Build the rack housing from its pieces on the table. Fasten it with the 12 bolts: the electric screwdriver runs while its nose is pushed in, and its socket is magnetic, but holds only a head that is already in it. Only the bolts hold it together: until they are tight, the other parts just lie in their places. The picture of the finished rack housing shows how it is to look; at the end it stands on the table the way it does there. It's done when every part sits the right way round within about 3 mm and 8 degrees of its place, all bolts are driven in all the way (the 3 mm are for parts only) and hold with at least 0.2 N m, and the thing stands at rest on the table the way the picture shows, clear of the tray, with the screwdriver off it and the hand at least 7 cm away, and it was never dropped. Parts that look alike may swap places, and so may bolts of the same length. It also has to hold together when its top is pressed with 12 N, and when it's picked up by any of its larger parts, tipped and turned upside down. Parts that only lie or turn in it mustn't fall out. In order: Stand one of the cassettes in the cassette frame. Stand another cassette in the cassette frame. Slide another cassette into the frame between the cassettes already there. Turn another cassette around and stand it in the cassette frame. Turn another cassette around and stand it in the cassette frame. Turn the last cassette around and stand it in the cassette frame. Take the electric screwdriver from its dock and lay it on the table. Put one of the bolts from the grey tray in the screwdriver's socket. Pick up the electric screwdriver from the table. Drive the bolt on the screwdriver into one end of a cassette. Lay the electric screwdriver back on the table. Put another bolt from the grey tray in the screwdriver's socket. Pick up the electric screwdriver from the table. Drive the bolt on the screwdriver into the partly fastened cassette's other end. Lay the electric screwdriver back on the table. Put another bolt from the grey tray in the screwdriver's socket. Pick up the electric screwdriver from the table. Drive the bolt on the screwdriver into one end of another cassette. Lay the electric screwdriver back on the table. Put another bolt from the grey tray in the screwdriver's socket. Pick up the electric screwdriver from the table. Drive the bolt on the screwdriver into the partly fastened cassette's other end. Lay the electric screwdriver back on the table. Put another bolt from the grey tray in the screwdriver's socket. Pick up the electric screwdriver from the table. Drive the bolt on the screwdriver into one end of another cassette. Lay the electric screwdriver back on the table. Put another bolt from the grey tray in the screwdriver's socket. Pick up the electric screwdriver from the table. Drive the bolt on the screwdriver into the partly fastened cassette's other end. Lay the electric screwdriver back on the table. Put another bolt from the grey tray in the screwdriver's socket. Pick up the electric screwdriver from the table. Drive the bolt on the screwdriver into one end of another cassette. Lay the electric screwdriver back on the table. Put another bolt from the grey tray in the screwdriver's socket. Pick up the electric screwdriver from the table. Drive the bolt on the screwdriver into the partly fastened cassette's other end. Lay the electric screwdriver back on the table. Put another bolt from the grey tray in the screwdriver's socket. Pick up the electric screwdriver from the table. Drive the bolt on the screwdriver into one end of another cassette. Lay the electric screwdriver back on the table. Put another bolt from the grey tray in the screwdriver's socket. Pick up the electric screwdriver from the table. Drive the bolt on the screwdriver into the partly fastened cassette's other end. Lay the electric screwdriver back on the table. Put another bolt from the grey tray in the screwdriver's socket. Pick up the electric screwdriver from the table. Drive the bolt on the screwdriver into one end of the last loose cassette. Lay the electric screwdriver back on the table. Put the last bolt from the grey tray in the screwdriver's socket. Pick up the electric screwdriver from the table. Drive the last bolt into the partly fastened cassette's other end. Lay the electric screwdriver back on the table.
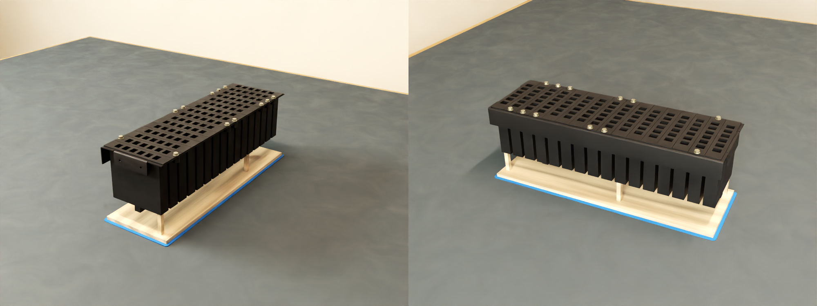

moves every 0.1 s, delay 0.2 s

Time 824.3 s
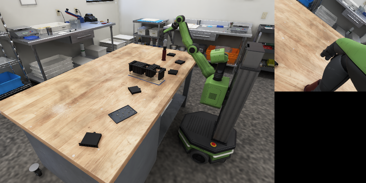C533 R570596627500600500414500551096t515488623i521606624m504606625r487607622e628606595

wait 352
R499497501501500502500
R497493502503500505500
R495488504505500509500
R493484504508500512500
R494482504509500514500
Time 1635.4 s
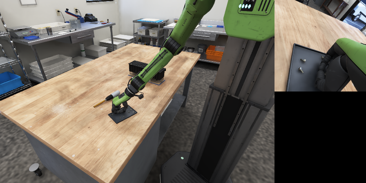C533 R471652426490599498404490474000t517538606i519552608m507543574r490540566e549558457

Rt501502498i501495497m500500497r500500498
Rr500500497
Rt501503498m500500497
Rm500500497r500500497
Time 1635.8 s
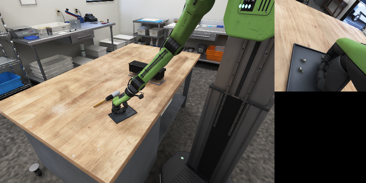C533 R471652426490599498404490474000t518539606i519552608m507544573r490540565e549558457

R500499500m500500497r500500497
R500496500m500500497
R499493500t500504498m500500497r500500497
R499491500m500500497
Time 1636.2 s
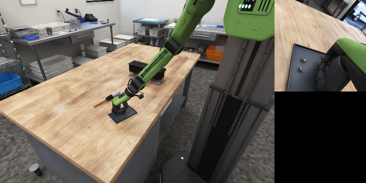C533 R471652426490599498404490474000t518538606i519551608m507544569r490540561e549558457

R500491501m500500497r500501498
R500491502m500501498
R499492505500501500500r500501499
R498493506r500501499
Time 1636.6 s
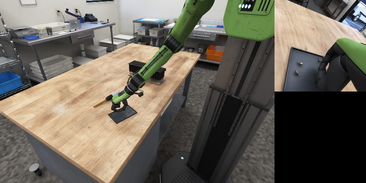C533 R471648426490599498404490474000t518538606i519551608m507544565r490541558e549556459

R498494506
R498495506
R499497505
R500497503
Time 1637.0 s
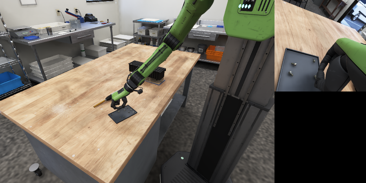C533 R470645429490599498404490475000t518538606i519551608m507545564r490542557e549554463

R499498502500501500500
R499499501
hold
hold
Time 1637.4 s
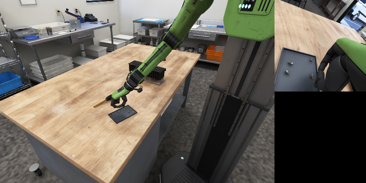C533 R470644430490599498404490476000t518538606i519551608m507545564r490542557e548552464

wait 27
R499499502500501500500
R496498506499505499500
R492497511499509498500
R488495515499513497500
R486494517499515498500
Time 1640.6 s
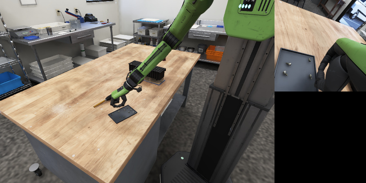C533 R469644432491600498403490479000t518538606i519551608m507545564r490542557e548552465

R486492518499516498500
R486492518500516499500
R485491518500516499500
R485491519499516500500
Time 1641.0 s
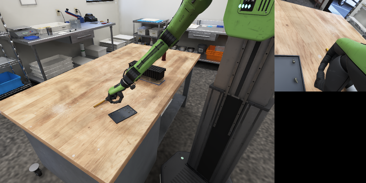C533 R464641439494600497400494500000t518538606i519551608m507545564r490542557e544550466

R486490518499516501500
R487489516499515501500
R489490513500514501500
R491491511500511501500
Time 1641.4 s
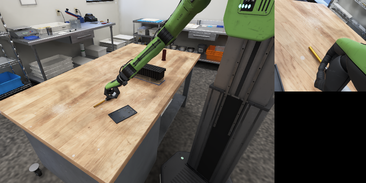C533 R458637447493600498403494524000t518538606i519551608m507545564r490542557e540547467

R494494508500507501500
R497496506500504501500
R498498503
hold
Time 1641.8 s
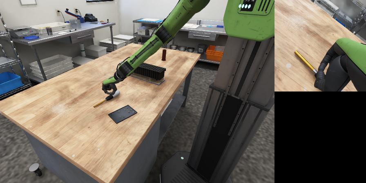C533 R454634452491600498408493540000t518538606i519551608m507545564r490542557e537546467

hold
hold
hold
R499500497 B500500508
R496500488500498500500 B500500524
